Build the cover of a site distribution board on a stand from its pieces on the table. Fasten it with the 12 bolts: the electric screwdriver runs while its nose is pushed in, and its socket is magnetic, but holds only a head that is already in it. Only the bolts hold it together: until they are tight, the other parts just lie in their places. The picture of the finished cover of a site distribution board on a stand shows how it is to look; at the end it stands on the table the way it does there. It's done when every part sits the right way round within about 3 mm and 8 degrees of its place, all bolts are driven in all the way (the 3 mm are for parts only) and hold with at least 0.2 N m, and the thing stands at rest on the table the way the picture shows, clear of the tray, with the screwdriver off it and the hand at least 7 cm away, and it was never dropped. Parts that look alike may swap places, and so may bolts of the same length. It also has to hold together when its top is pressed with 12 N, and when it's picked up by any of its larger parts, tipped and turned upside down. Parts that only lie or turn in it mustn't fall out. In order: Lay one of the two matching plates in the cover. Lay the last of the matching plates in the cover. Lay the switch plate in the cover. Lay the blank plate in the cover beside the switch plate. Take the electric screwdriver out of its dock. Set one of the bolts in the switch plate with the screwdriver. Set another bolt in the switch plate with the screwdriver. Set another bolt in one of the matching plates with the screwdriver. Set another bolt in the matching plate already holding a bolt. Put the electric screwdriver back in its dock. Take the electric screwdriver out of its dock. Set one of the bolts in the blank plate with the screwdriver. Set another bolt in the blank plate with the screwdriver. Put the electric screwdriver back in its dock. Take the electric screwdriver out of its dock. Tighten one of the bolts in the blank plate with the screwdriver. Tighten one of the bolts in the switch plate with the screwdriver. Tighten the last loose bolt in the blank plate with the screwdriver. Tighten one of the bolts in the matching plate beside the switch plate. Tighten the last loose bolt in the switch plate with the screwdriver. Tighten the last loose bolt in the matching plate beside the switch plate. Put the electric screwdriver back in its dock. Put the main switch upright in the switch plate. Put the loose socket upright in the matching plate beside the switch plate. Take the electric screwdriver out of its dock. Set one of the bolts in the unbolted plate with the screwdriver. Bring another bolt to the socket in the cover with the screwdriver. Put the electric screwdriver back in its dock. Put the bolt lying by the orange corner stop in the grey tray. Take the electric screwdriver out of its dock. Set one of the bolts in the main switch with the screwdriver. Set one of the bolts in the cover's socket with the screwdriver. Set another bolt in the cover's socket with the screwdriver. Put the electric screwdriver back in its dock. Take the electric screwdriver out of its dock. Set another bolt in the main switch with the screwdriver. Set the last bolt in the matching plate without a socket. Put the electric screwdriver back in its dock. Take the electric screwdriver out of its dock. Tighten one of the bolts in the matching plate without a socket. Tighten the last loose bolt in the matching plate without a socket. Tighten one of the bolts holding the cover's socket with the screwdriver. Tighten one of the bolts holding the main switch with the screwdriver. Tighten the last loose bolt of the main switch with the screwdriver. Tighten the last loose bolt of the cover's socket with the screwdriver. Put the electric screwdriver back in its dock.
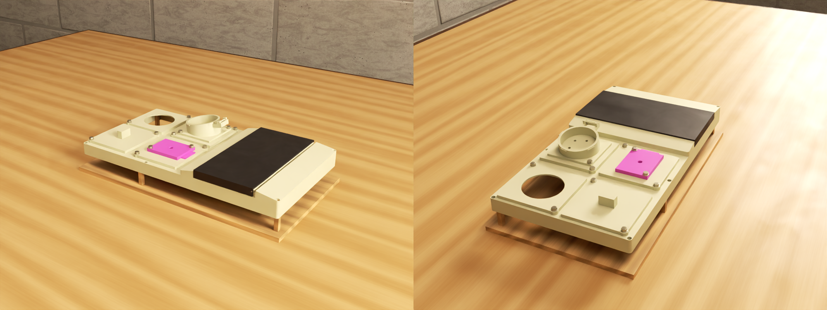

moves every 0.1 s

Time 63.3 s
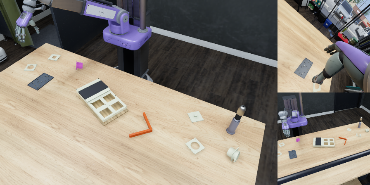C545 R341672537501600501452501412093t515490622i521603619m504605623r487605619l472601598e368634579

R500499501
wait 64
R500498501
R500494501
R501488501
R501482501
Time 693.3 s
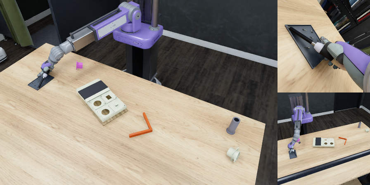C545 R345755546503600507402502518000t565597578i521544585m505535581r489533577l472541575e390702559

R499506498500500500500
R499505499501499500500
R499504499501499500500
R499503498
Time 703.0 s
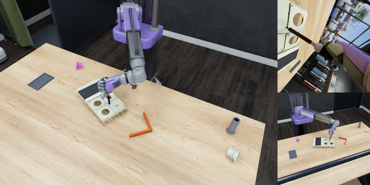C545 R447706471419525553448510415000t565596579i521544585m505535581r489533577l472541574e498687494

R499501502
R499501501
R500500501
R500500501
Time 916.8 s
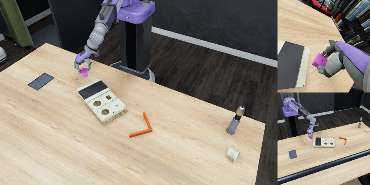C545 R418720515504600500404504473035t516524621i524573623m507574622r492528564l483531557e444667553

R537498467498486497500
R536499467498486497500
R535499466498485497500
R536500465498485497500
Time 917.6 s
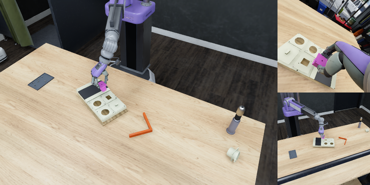C545 R447723487511599499421508440035t516524621i524573623m507574622r492528564l483531557e461668534

R520515482498495499500
R515514488m499490498
R509511492499499499500
R504506496
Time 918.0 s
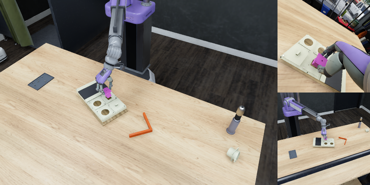C545 R453729482512599498423508437035t516524621i524573623m506574623r492528564l483531557e466674529

hold
R500499501
hold
R500499501
hold
hold
hold
hold
hold
hold
hold
hold
Rm500490497
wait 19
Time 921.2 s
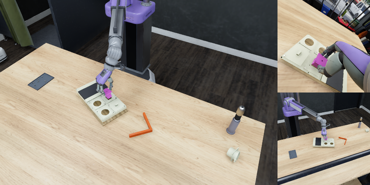C545 R453730482512599498423508437035t516524621i524573623m506574623r492528564l483531557e466675529

Ri498490499
hold
Rt502519494
hold
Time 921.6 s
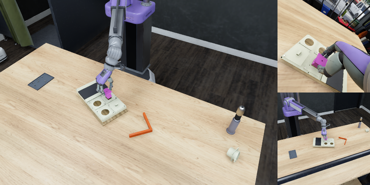C545 R453730482512599498423508437035t516524621i523574623m506574623r492528564l483531557e466675529

hold
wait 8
Ri500490498
Rt501519494
hold
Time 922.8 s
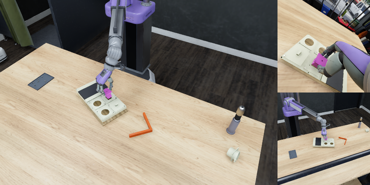C545 R453730482512599498423508437035t516524621i524573623m506574623r492528564l483531557e466675529

hold
R501498501501500501500i499490499
R502498501502499503500
R502499501502499503500
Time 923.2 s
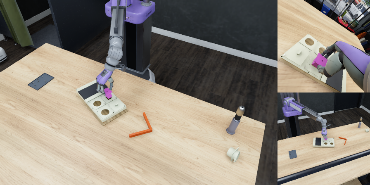C545 R454729482509600500423507436035t516524621i524574623m506574623r492528564l483531557e468675528

R500501501
R500501501
R500501501
R500501501
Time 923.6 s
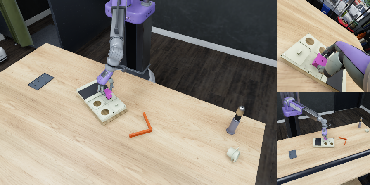C545 R454731482509600501423507436035t516524621i524574623m506574623r492528564l483531557e468675528

hold
R499500502
hold
hold
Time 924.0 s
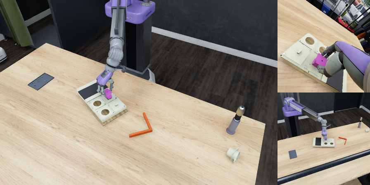C545 R454731482509600501423507436035t516524621i524574623m506574623r492528564l483531557e468676528

R500500501
hold
R500500501
hold
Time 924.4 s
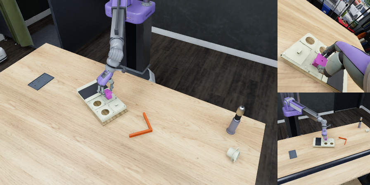C545 R454732482509600501423507436035t516524621i524574623m506574623r492528564l483531557e468677528

R500500501
hold
hold
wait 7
R499498501
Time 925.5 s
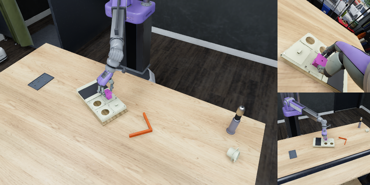C545 R454732482509600501423507436035t516524621i524574623m506574623r492528564l483531557e468677528

Rm500489496
R498498501
R498498501
R498498501m499490497
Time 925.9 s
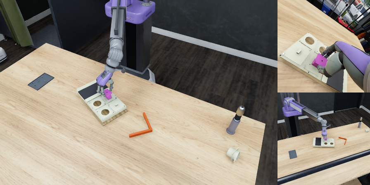C545 R453732482509600501423507436034t516524621i524573623m507573622r492528564l483531557e468677527

R498498501500500501500
R499499501500500502500
R501499500500500504500
R502499500500500504500
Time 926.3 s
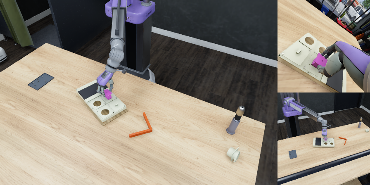C545 R453732481505600501423504436034t516524621i524573623m506573622r492528564l483531557e469677527

R502499501500500504500t501519494
R501500501499500504500
R501500501499500504500
R501501501500500504500m500490497
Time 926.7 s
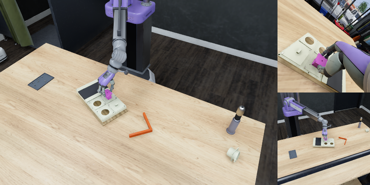C545 R454732482499600501423500436035t516524621i524573623m506573622r492528564l483531557e472678527

R502501501500500504500
R502502501500500504500
R502502501500500504500
R501502501
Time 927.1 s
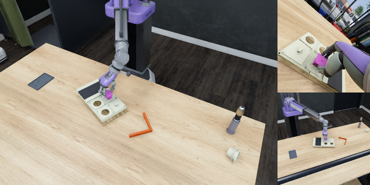C545 R455734482494600501423496436035t516524621i524573623m506573622r492528564l483531557e475680527

R500501501
hold
hold
Rt500519494
hold
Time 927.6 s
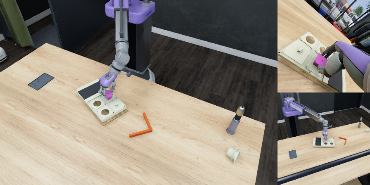C545 R455734482494600501423496436034t516524621i524573623m506573622r492528564l483531557e476681527

hold
Rt501519494
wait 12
R500500502498499499500
R500502503497499498500
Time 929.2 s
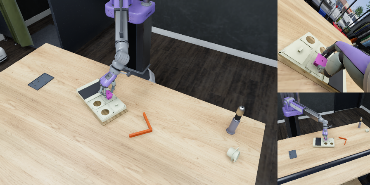C545 R455735482495600499424496436034t515524621i524573623m506573622r492528564l483531557e475681528

R499502503497499498500
R499502502497499498500
R500502502497500498500
R500502501
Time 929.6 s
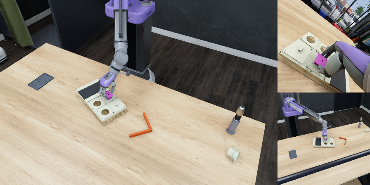C545 R455736482497600495424495436034t515524621i524573623m506573622r492528564l483531557e474683530

R500502501
R500503501t502519494
R500503501
R500503501
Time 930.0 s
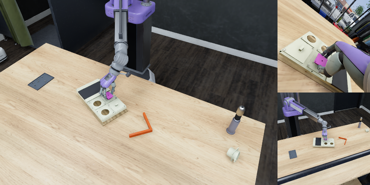C545 R455738482497600495424495436035t516524621i524573623m506573622r492528564l483531557e474684530

R500502501
R499501501
R499501502
R500501502
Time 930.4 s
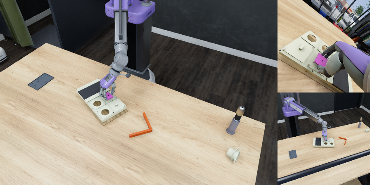C545 R455739482497600495424495436035t516524621i524574623m506573622r492528564l483531557e474686530

R500500501
R500500501
R500501501
hold
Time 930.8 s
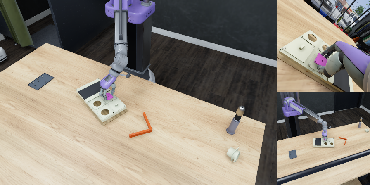C545 R455740482497600495424495436035t516524621i524574623m506573622r492528564l483531557e474686530

R501500501t501519494
R500501502
R500499501
hold
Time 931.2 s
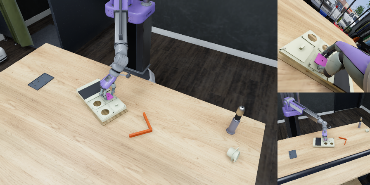C545 R455740482498600495424495436034t516525621i524574623m506574622r492528564l483531557e474686530

hold
hold
hold
hold
hold
hold
Rt501518495
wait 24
Rt500518494
hold
hold
hold
hold
Rt500510497i499494499m500494498r500500499
Rt500501500i500499500m500499500r500500499
Rt500499500i500501500m500501500r499500500
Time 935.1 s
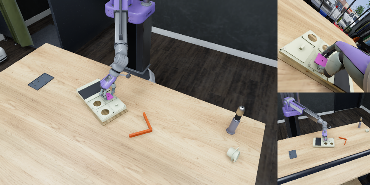C545 R455740482497600495424495436036t516524621i524575623m506575623r492528564l483531557e474686530

Rr499500500
Rt500499500i500501500m500501500r500500499
Rt500499500i500501500r501500500
Rt500495500i500504500m500504500
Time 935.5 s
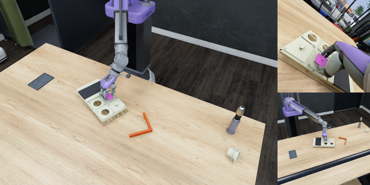C545 R455740482498600495424495436039t516523621i524577623m506577623r493528565l483531557e474686530

Rt500491501i500505500m500506500r500500504l500500506
Ri500503500m500505500r499501509l499500507
Rt499493501m500501500r499502510
Rt499494501m500499500l500501507
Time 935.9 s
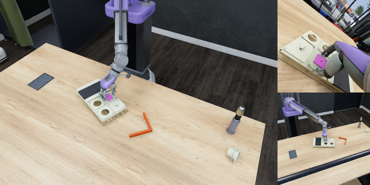C545 R455740482498600495424495436050t516516621i524580623m506581623r492530574l482531564e474686530

Rr499502505l500501506
Rt499495501l500501506
Rl500501502
Rl500501502
Rt499495501
R500496502
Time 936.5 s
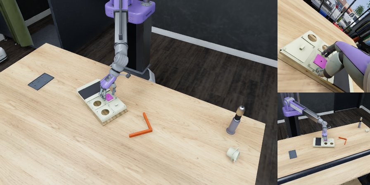C545 R455740482498600495424495436051t515515622i524580623m506581623r491531578l482532570e474686530

R500490503l500500501
R500481503t500501500
R499474503t500503499
R499475502
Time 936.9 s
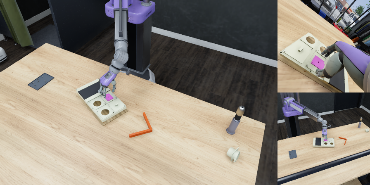C545 R455733483497600495424495436053t515513623i524580623m506581623r491532578l482532570e474680531

R500482502t500502499
R500490501
hold
hold
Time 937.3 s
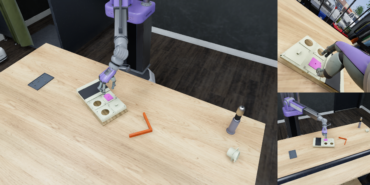C545 R455728483497600495424495436051t515515622i524580623m506581623r491532578l482532570e474676531

hold
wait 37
R500497501
R500495501
R500493501
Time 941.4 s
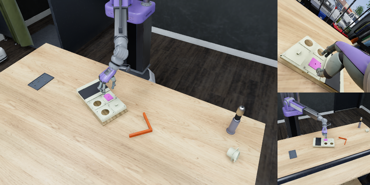C545 R455728483497600495424495436051t515515622i524580623m506581623r491532578l482532570e474676531

R500492501
R500492501
R499492501
R499494501
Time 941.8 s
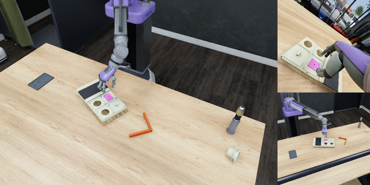C545 R455725483497600495424495436051t515515622i524580623m506581623r491532578l482532570e474673531

hold
hold
hold
hold
B500502500
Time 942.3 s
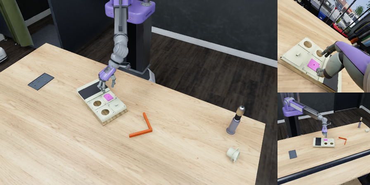C545 R455724483497600495424495436051t515515622i524580623m506581623r491532578l482532570e474673531

B500506500
B501511500
B501516500
R500499501 B501521500
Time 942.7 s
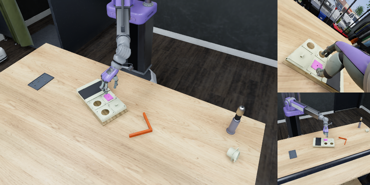C545 R460725480498600495424495436051t515515622i524580623m506581623r491532578l482532570e478673529

B502527500
B502532500
B502536500
B503541500
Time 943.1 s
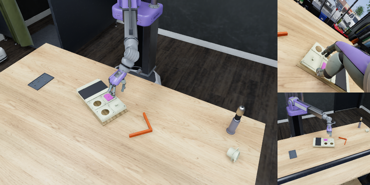C545 R472724472497600495424495436051t515515622i524580623m506581623r491532578l482532570e489673522

B503546500
B503550500
B503553500
B504557500
